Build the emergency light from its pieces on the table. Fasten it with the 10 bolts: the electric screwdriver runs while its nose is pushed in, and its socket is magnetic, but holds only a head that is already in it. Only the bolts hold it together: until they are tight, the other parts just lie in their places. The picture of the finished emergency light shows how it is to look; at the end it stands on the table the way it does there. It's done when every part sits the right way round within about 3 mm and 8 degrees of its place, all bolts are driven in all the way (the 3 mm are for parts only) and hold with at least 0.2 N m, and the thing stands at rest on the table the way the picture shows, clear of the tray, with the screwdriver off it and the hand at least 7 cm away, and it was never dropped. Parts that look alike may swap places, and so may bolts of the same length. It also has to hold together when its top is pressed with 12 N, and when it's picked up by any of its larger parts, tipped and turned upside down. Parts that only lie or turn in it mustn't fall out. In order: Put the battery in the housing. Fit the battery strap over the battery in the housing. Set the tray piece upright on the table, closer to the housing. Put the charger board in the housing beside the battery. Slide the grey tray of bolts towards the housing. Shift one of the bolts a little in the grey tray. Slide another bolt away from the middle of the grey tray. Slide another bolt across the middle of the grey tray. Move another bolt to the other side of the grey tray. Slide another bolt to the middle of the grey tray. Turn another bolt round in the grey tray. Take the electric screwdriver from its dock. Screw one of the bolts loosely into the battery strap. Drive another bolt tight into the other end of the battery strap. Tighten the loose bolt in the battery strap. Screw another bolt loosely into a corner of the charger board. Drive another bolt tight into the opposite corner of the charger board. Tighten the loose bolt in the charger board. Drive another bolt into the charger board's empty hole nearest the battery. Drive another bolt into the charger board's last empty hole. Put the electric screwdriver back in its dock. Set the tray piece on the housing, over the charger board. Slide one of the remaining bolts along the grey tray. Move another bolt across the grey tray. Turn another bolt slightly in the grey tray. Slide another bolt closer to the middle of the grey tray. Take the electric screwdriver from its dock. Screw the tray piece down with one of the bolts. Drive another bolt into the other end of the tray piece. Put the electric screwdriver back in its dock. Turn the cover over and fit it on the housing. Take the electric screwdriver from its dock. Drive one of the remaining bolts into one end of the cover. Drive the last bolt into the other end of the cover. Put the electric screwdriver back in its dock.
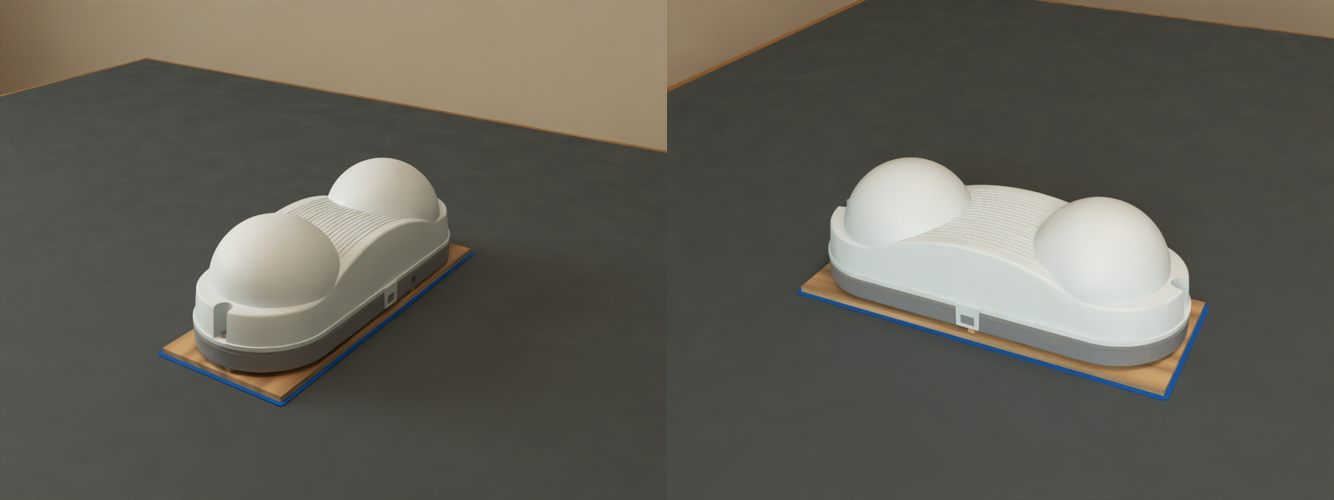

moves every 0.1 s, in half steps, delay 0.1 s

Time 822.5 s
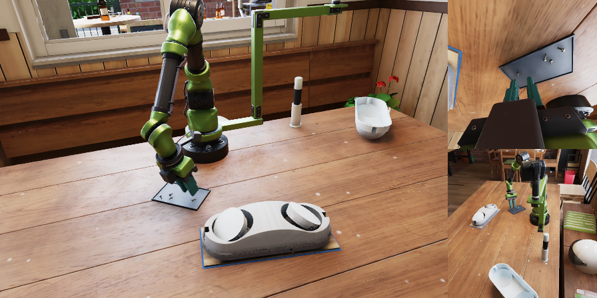C529 R471630427523594526421503561021e477517460

R470496512494442501500
R470496512494442501500
R470498512495442503500
R470500511495442503500
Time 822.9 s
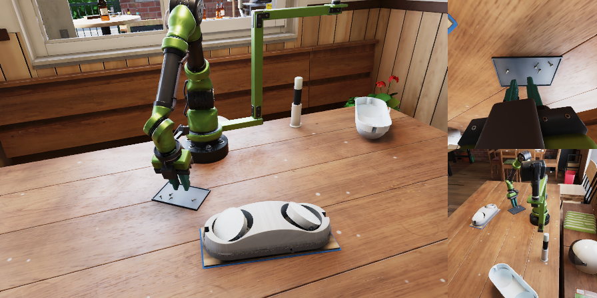C529 R464629430508596528401504515021e476515463

R470504512496442502500
R472506512496442502500
R474510511496442502500
R476514510497446504500
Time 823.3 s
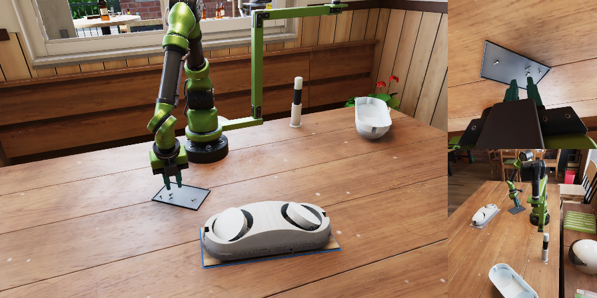C529 R457630433495597525405502470021e476514466

R482524509497458504500
R489528505498474501500
R496518502500488500500
R500506500
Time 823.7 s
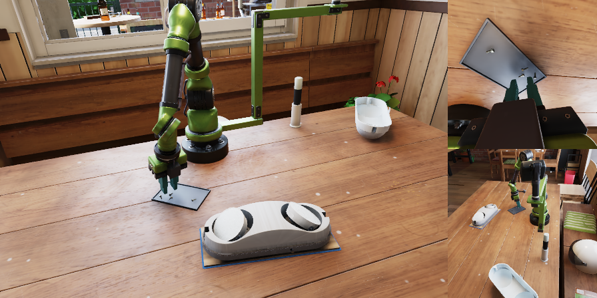C529 R453634435486597520419500441021e475514465

hold
hold
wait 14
R500504500500498500500
R500508500
